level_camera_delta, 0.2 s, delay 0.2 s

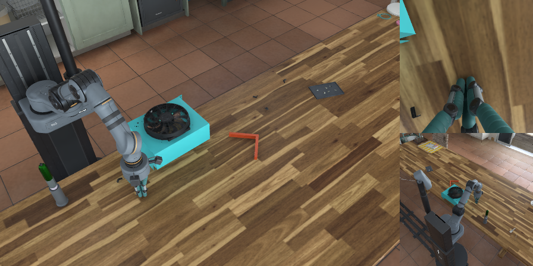R -274 1192 819, 0 100 0, 91 0 -41, 6. Base. Camera 1205, -3 72 69, 100 4 0

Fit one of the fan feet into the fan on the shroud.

R501489501500500500501 B500500500
